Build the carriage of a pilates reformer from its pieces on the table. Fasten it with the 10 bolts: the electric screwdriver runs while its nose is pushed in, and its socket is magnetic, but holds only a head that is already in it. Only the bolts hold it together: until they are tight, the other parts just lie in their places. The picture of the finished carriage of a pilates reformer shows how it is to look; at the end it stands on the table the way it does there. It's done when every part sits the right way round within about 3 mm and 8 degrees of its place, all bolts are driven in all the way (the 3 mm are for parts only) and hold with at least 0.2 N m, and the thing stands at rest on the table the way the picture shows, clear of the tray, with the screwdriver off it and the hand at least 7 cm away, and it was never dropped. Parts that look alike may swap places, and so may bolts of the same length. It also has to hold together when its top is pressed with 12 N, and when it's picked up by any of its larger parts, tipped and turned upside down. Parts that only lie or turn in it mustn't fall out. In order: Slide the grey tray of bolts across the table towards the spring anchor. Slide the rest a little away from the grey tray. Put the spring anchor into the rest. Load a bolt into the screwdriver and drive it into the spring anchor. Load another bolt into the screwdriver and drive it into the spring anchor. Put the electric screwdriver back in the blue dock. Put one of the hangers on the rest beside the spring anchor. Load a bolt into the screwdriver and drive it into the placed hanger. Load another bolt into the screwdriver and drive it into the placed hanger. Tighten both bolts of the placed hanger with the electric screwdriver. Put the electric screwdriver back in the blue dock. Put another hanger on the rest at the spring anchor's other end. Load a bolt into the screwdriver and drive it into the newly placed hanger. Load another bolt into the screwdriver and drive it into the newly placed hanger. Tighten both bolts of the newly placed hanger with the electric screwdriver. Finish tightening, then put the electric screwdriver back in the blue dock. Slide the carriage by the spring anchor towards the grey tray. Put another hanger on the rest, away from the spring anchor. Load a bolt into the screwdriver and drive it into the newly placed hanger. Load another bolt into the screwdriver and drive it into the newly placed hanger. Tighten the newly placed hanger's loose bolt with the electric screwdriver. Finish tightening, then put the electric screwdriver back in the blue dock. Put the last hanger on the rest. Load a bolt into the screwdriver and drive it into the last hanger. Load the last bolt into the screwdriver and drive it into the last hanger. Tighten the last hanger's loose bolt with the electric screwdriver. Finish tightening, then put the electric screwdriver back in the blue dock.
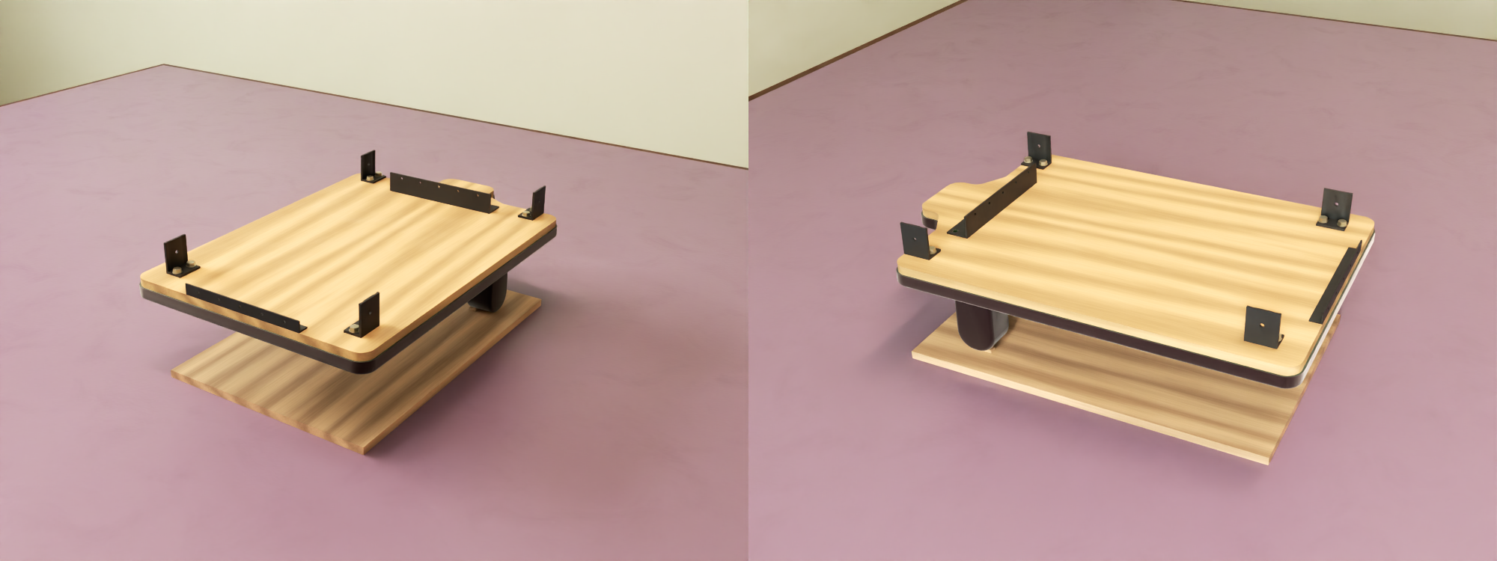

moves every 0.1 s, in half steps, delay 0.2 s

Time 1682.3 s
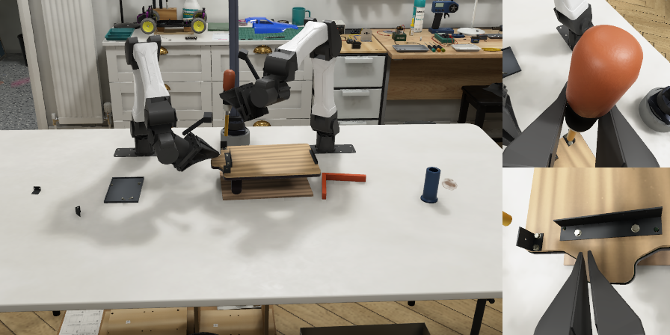C526 R473678645572561534529518406005 L476638668419539544551512585029

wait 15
R503484505492498495500 L502454511
R496478498493502500500 L493464504499504514500
R488470488492506502505 L484474496500504512500
R477464485493512509500 L474480492502504511500
R467458484497518514505 L468482489
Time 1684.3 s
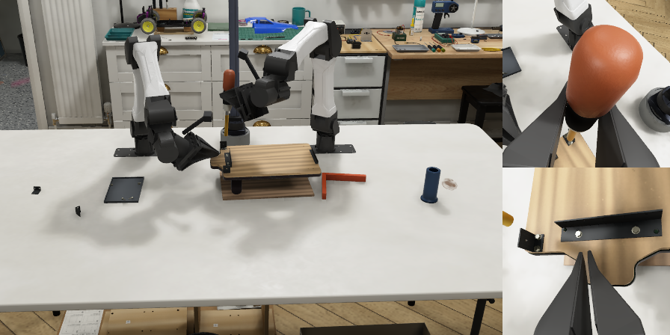C526 R472678645572561534529518406005 L476638668419539544552512585029

R453458484503524521500 L467484487503504510500
R444462484509528527503 L471482487
R446470488512526528500 L478476490
R454480493514522527500 L483472491500504512500
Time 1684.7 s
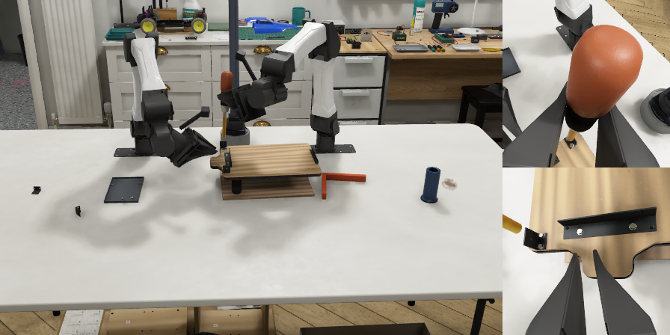C526 R469675644572563529524517404014 L474640668420539545552510584029

R466486497512516521500
hold
hold
hold
